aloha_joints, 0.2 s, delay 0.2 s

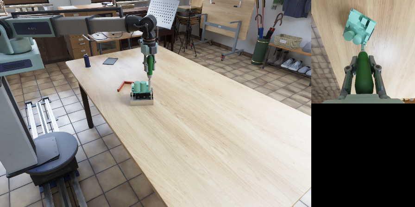R joints 43 94 166 166 0 -94 -135, 631 -538 1000, 1 0 -100, 100 3 1, 30. Torso joints 680. Base. Camera 142 -1405 1428, 43 71 -55, 86 -52 1
[0.748, 1.644, 0.166, 0.166, 0.007, -1.634, -2.350, 0.31, 0.680, 0.000, 0.000, 0.000]

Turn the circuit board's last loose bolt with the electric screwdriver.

[0.748, 1.665, 0.166, 0.166, 0.006, -1.654, -2.351, 0.00, 0.680, 0.000, 0.000, 0.000]
